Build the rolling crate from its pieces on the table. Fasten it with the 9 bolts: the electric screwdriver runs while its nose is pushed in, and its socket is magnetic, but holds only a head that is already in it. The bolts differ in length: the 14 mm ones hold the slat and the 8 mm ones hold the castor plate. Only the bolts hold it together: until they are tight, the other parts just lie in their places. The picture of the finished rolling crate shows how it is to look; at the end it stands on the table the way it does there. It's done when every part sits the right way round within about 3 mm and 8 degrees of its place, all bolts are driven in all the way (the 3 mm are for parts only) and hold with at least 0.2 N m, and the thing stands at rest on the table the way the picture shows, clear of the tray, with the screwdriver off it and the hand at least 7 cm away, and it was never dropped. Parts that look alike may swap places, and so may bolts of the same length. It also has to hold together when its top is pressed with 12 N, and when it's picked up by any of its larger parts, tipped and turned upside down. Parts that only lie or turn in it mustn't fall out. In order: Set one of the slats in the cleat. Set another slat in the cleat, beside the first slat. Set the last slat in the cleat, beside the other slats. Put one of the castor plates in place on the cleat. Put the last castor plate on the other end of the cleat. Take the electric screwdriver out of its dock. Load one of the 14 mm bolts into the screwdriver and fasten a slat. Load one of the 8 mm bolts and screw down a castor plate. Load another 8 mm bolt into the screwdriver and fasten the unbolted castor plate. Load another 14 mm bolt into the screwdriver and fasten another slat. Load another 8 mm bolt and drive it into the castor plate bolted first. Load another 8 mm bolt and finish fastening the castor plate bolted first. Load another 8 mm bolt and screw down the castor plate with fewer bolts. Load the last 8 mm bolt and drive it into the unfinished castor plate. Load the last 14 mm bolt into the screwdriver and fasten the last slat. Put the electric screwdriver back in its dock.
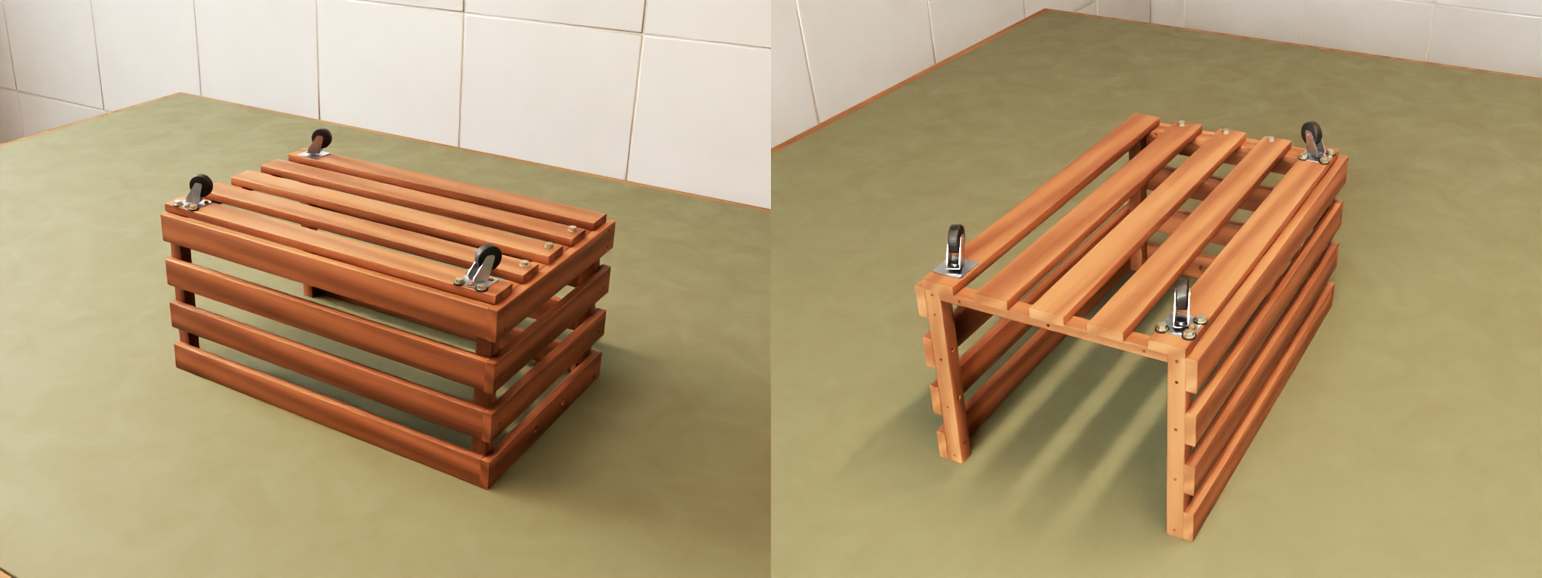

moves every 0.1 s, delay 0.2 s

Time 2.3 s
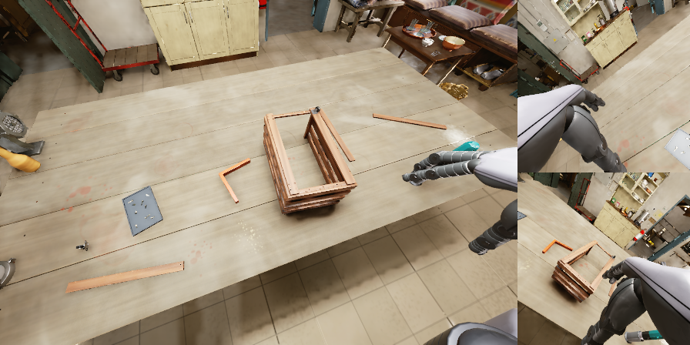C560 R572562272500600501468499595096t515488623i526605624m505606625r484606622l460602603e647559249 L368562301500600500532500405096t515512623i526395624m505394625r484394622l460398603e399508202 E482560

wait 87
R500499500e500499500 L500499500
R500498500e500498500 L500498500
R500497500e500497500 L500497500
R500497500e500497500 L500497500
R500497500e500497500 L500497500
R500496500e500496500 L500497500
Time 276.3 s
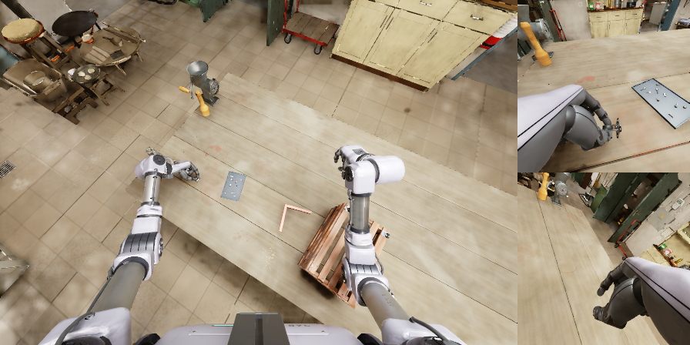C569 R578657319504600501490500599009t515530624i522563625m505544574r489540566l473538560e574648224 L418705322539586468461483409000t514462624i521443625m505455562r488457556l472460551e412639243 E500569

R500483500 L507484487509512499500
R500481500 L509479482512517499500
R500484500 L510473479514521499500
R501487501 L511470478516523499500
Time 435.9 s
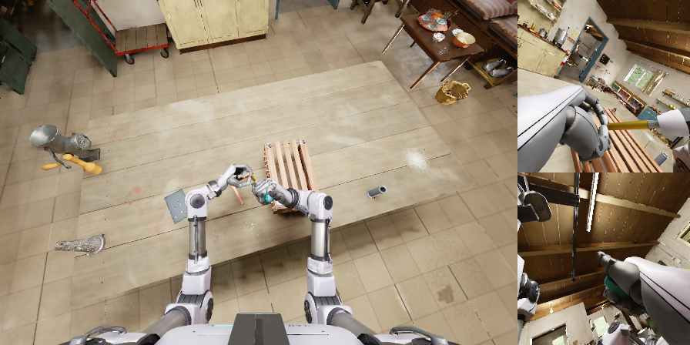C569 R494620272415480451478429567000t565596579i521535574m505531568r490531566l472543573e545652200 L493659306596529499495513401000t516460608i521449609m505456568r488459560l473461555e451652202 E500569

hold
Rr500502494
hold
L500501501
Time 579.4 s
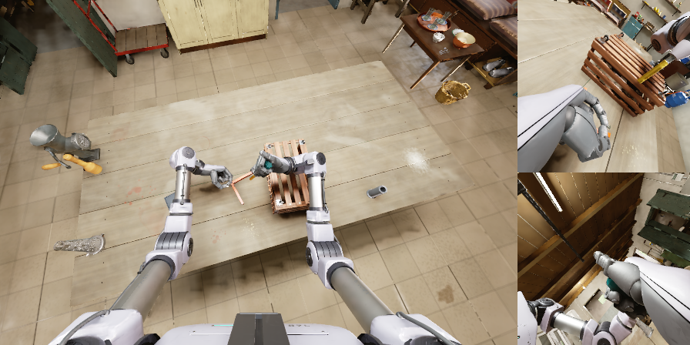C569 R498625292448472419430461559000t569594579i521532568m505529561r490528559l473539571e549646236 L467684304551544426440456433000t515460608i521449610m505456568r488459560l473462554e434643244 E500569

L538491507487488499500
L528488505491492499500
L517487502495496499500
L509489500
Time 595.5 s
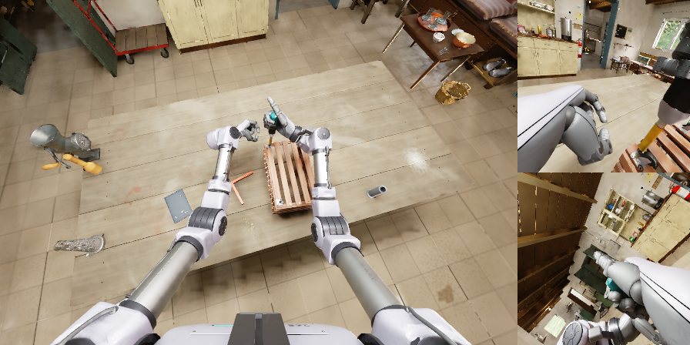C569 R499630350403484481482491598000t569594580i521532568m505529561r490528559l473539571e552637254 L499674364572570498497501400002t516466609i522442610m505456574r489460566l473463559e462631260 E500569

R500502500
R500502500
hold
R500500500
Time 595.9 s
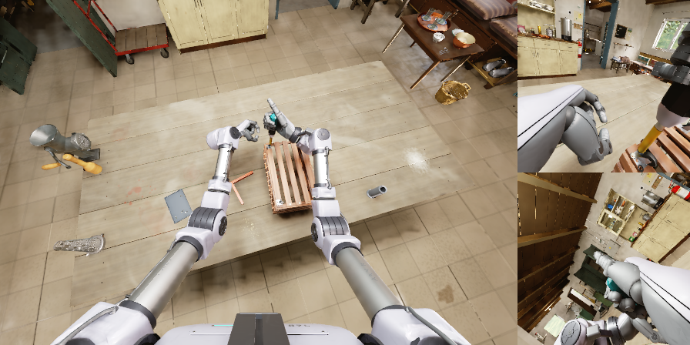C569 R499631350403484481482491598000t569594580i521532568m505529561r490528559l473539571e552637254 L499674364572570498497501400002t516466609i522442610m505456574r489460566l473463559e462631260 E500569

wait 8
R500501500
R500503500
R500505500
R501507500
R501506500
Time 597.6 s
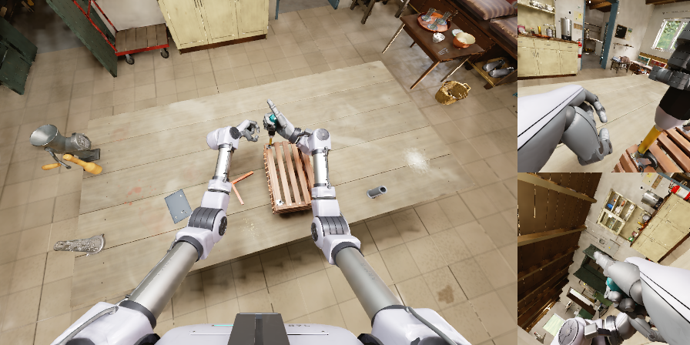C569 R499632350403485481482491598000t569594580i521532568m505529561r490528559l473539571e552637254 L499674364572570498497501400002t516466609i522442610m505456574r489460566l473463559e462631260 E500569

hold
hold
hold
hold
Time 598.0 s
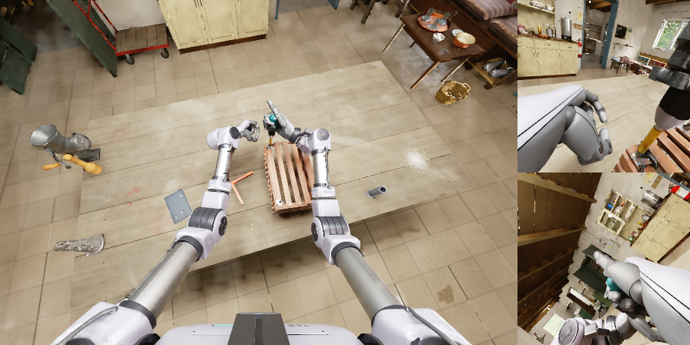C569 R499632350403485481482491598000t569594580i521532568m505529561r490528559l473539571e552637254 L499674364572570498497501400002t516466609i522442610m505456574r489460566l473463559e462631260 E500569

R501504499
hold
hold
hold
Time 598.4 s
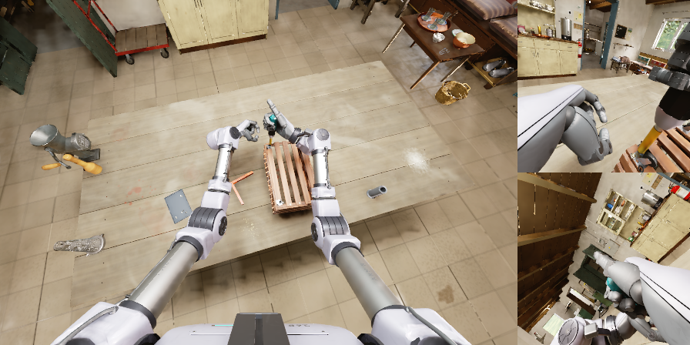C569 R499632350403485481482491598000t569594580i521532568m505529561r490528559l473539571e552637254 L499674364572570498497501400002t516466609i522442610m505456574r489460566l473463559e462631260 E500569

hold
hold
hold
hold
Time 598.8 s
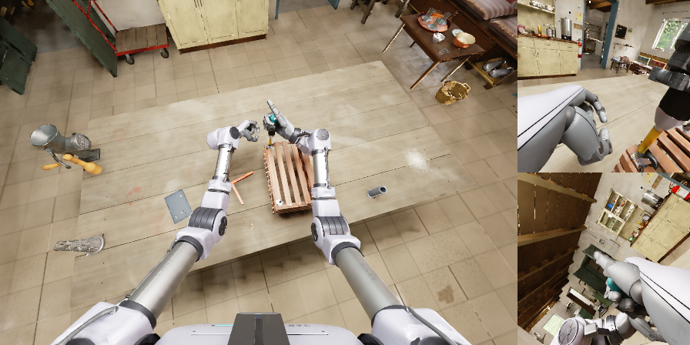C569 R499632350403485481482491598000t569594580i521532568m505529561r490528559l473539571e552637254 L499674364572570498497501400002t516466609i522442610m505456574r489460566l473463559e462631260 E500569

hold
hold
hold
hold
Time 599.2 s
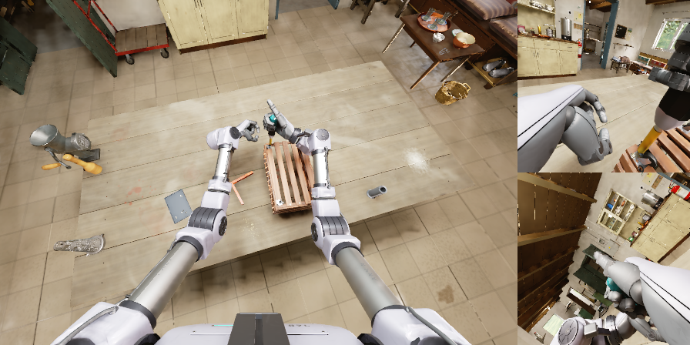C569 R499632350403485481482491598000t569594580i521532568m505529561r490528559l473539571e552637254 L499674364572570498497501400002t516466609i522442610m505456574r489460566l473463559e462631260 E500569

hold
hold
hold
hold
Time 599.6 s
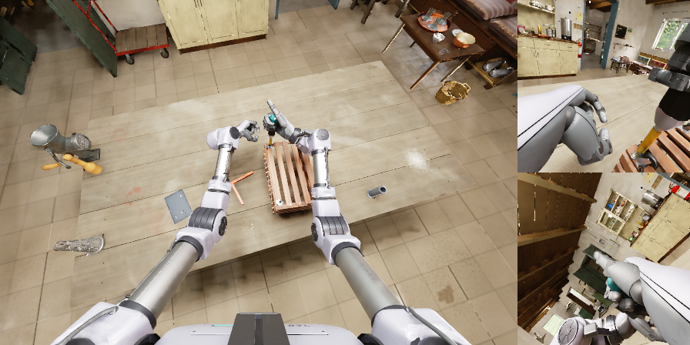C569 R499632350403485481482491598000t569594580i521532568m505529561r490528559l473539571e552637254 L499674364572570498497501400002t516466609i522442610m505456574r489460566l473463559e462631260 E500569

hold
hold
hold
hold
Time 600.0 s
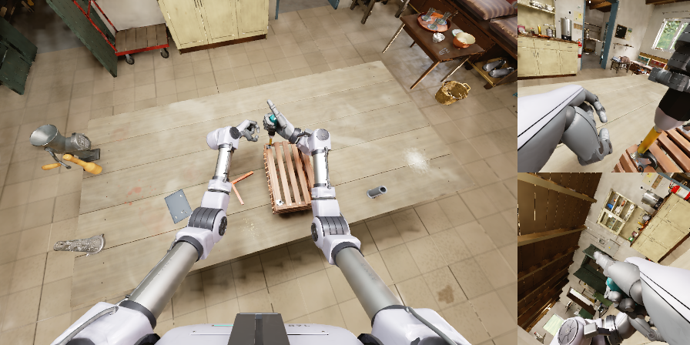C569 R499632350403485481482491598000t569594580i521532568m505529561r490528559l473539571e552637254 L499674364572570498497501400002t516466609i522442610m505456574r489460566l473463559e462631260 E500569

hold
hold
hold
hold
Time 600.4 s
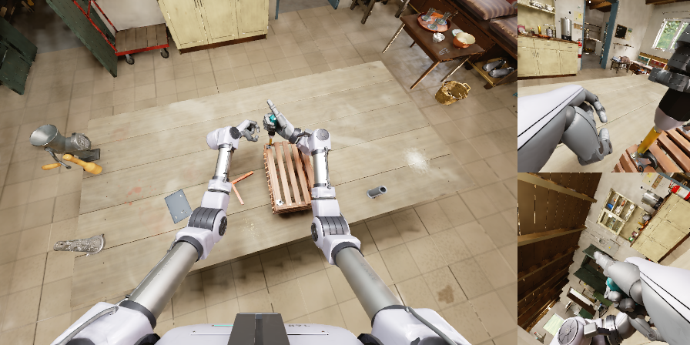C569 R499632350403485481482491598000t569594579i521532568m505529561r490527558l473538570e552637254 L499674364572570498497501400002t516466609i522442610m505456574r489460566l473463559e462631260 E500569

hold
hold
hold
hold
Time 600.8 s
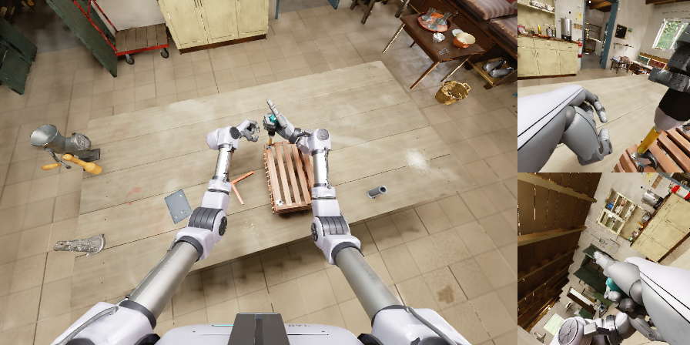C569 R499632350403485481482491598000t569594579i521532568m505529561r490528558l473539571e552637254 L499674364572570498497501400002t516466609i522442610m505456574r489460566l473463559e462631260 E500569

hold
hold
hold
hold
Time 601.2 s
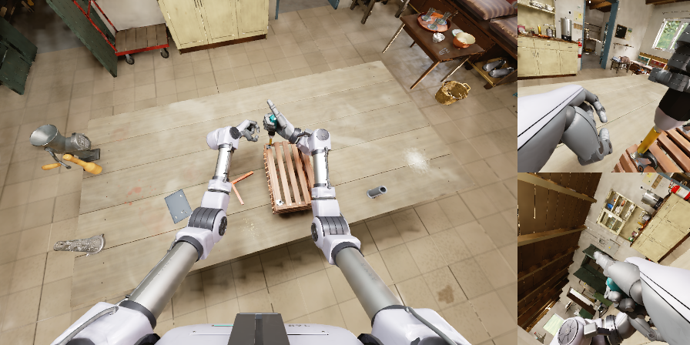C569 R499632350403485481482491598000t569594579i521532568m505529561r490528558l473539571e552637254 L499674364572570498497501400002t516466609i522442610m505456574r489460566l473463559e462631260 E500569

hold
hold
R501501499
R501499499
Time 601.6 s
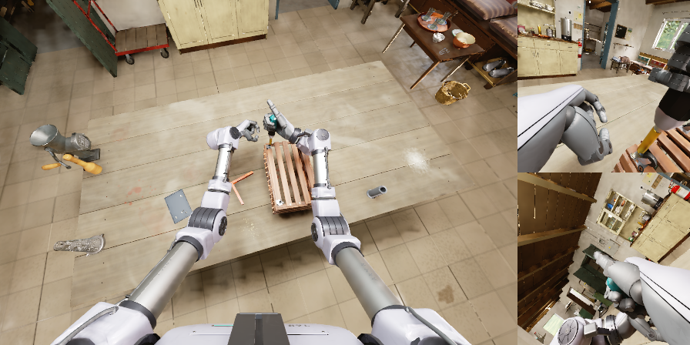C569 R499632350403485481482491598000t569594579i521532568m505529561r490528558l473539571e552637254 L499674364572570498497501400002t516466609i522442610m505456574r489460566l473463559e462631260 E500569

R501499499
hold
hold
R500500500
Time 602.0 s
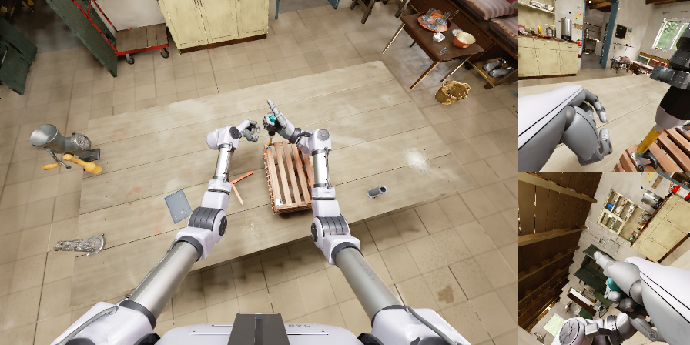C569 R499632350403485481482491598000t569594580i521532568m505529561r490528558l473539571e552637254 L499674364572570498497501400002t516466609i522442610m505456574r489460566l473463559e462631260 E500569

hold
hold
hold
hold
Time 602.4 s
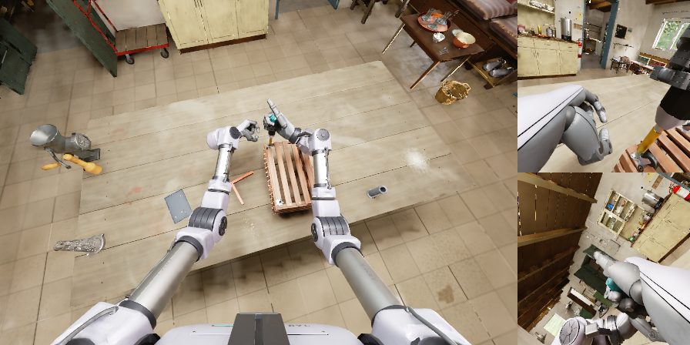C569 R499632350403485481482490598000t569594580i521532568m505529561r490528558l473539571e552637254 L499674364572570498497501400002t516466609i522442610m505456574r489460566l473463559e462631260 E500569

hold
hold
R501500501499500500500
R505498503498500503500
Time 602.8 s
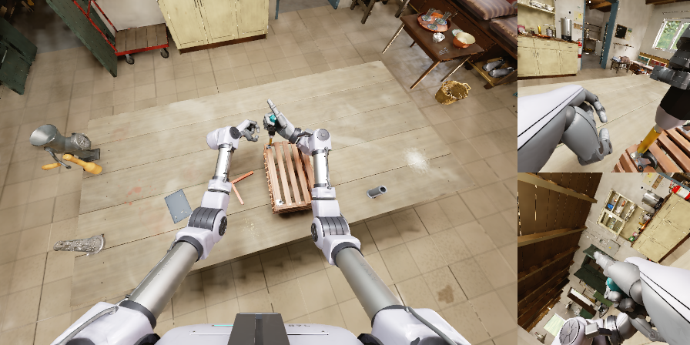C569 R499632350403485481482490598000t569594580i521532568m505529561r490528558l473539571e552637254 L499674364572570498497501400002t516466609i522442610m505456574r489460566l473463559e462631260 E500569

R509498506496500505500
R512498509494500507500
R514498510493500509500
R515499510493500509500
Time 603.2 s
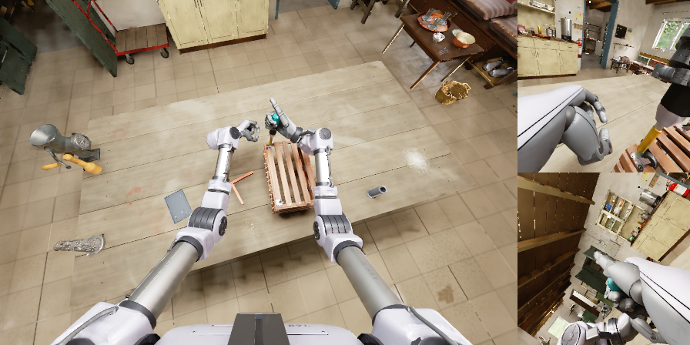C569 R502631352404479481482493598000t569594580i521532568m505529561r490528558l473539571e554636255 L499674364572570498497501400002t516466609i522442610m505456574r489460566l473463559e462631260 E500569

R516500511493500510500
R515501511493501510500
R516501511492501510500
R515501511492500510500
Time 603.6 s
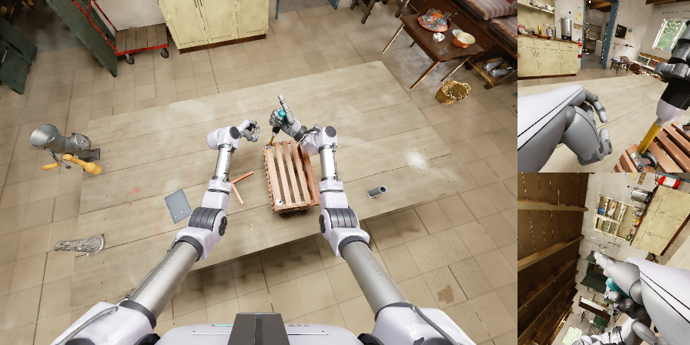C569 R508630356408464484482500598000t569594580i521532568m505529561r490528558l473539571e558633259 L499674364572570498497501400002t516466609i522442610m505456574r489460566l473463559e462631260 E500569

R513501509494500509500
R507499505496500505500
R502497502
R501496502
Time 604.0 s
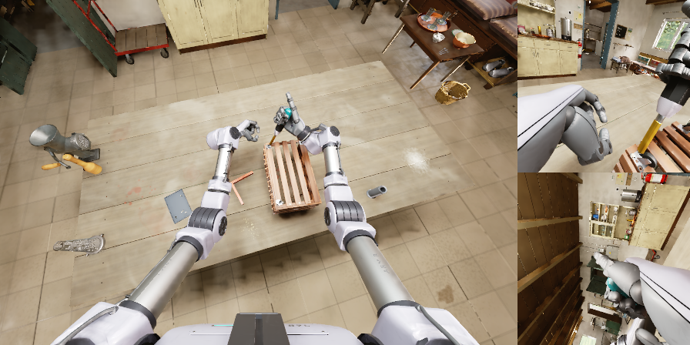C569 R515630360413451488483507598000t569594580i521532568m505529561r490528558l473539571e561629264 L499674364572570498497501400002t516466609i522442610m505456574r489460566l473463559e462631260 E500569

R503495503
R504493504
R504493504
R502495503
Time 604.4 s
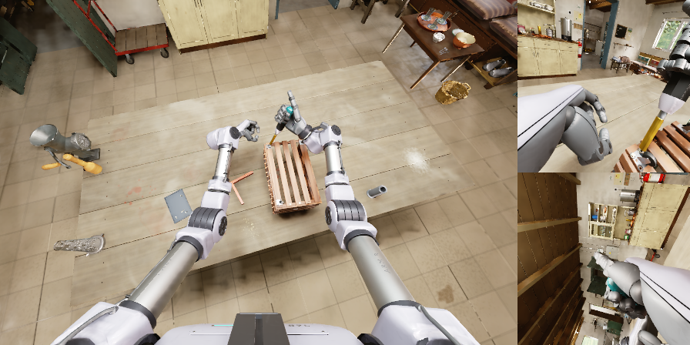C569 R516628361414451488482508598000t569594580i521532568m505529561r490528558l473539571e562628264 L499674364572570498497501400002t516466609i522442610m505456574r489460566l473463559e462631260 E500569

hold
hold
R500500500
hold
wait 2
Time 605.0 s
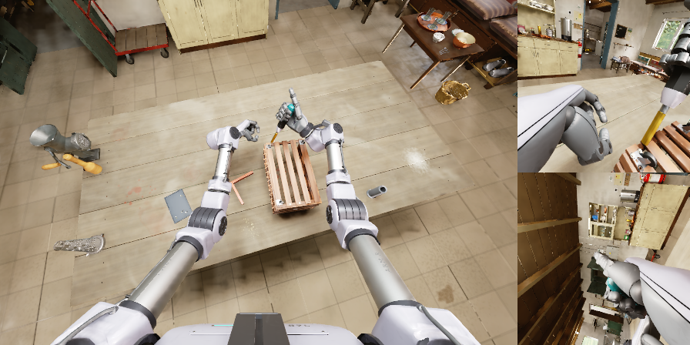C569 R517626362414451488482508598000t569594580i521532568m505529561r490528558l473539571e562628265 L499674364572570498497501400002t516466609i522442610m505456574r489460566l473463559e462631260 E500569

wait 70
L499500499t500501500i500499500
R501496501 L496501496500500501500
R502491500 L490502491500501503500
R503484496501500499500 L481503484501501504500
R502479490503501497500 L473505477501502506500
R501478479505502495500 L467507470501502507500
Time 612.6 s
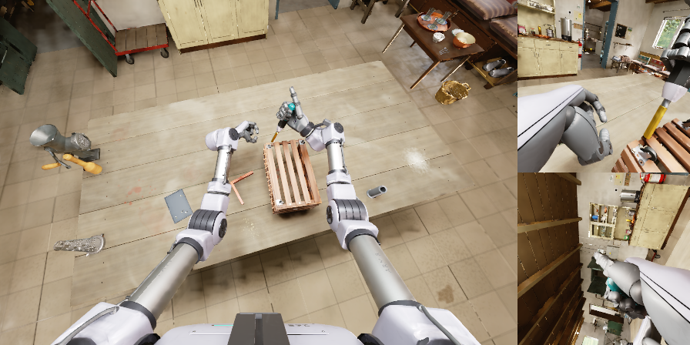C569 R517625362414451488482508598000t569594580i521532568m505529561r490528558l473539571e562628264 L497674362570571498496501400003t515466609i522441610m505456574r489460566l473463559e461632258 E500569

R500479469507502494500 L463507467501502508500
R498484461508502493500 L464508466500503509500
R498487455510502492500 L464509467501503509500
R498492451510502492500 L465508468501503508500
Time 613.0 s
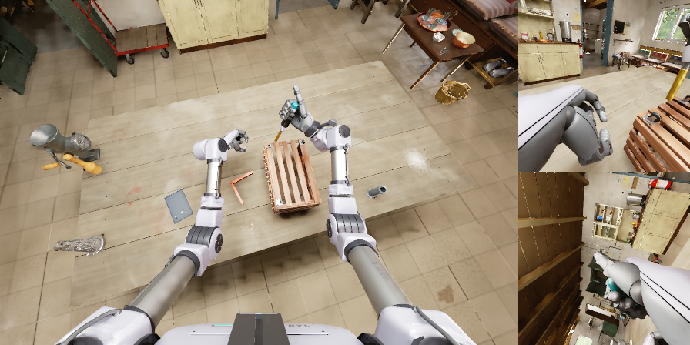C569 R517616354411457487485502599000t569594580i521532568m505529561r490528558l473539571e564637253 L483677350563578498494502400003t515466609i522441610m505456574r489460566l473463559e457641246 E500569

R497496450511502492500 L465508467500503508500
R496500450511502491500 L464509466501503509500
R496504449511502491500 L463510466501502509500
R497506449511502491500 L463512466501502508500
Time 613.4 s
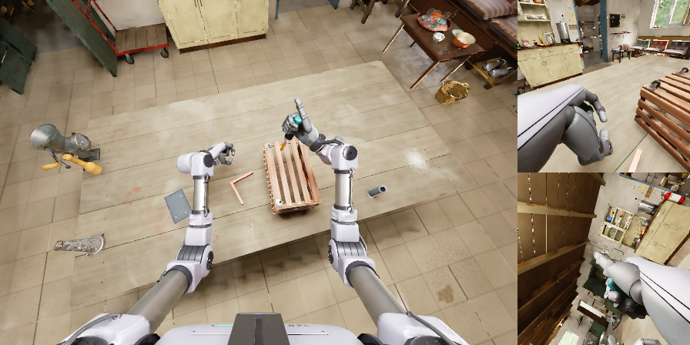C569 R516614333405471486488490599000t569594580i521532568m505529561r490528558l473539571e566646235 L467680336552585497490503401003t515466609i522441610m505456574r489460566l473463559e449648233 E500569

R497507451511502491500 L463513467500503508500
R497507455510501492500 L464514467500503509500
R497508461508501493500 L465515467501502509500
R498505473506500495500 L465517467501502509500
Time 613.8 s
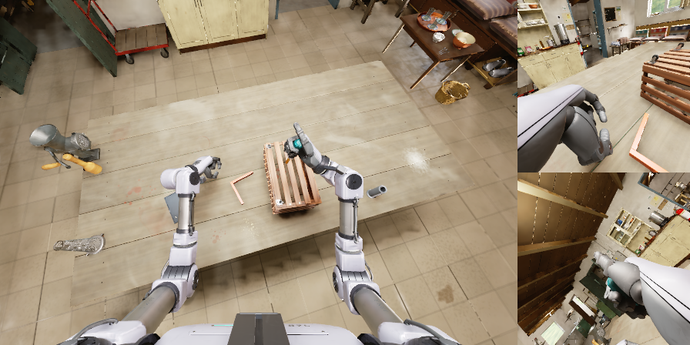C569 R515616312402486487490477597000t569594580i521532568m505529561r490528558l473539571e569651216 L451686321540591497486503401003t515466609i522441610m505456574r489460566l473463559e437651219 E500569

R498502484504500497500 L464516468501503508500
R499500494 L464515469501503508500
L463516467501502509500
R500500500501499499500 L465516467501502508500
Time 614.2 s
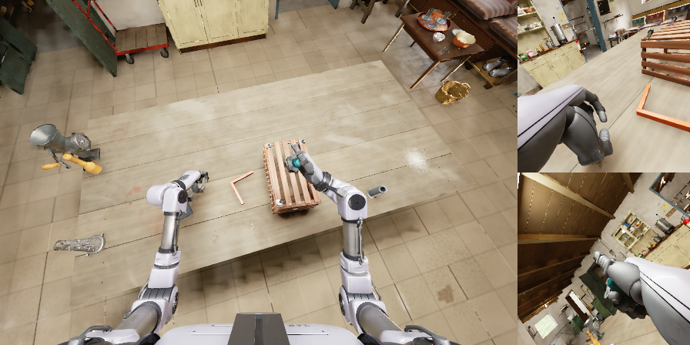C569 R514619299401495487490469594000t569594580i521532568m505529561r490528558l473539571e571651204 L435692307528596497482502402003t515466609i522441610m505456574r489460566l473463559e423650204 E500569

L465517468501502508500
L465519469501502508500
L466521467501502508500
L467521468501502508500
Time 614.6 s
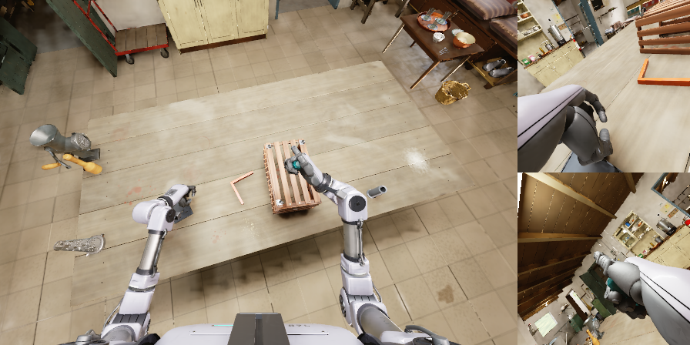C569 R513620299401496487489468594000t569594580i521532568m505529561r490528558l473539571e571651203 L419699293516599498478501402003t515466609i522441610m505456574r489460566l473463559e409644190 E500569

L469521470501502508500
L475520477501502506500
L481520484501501504500
L489517492500500503500
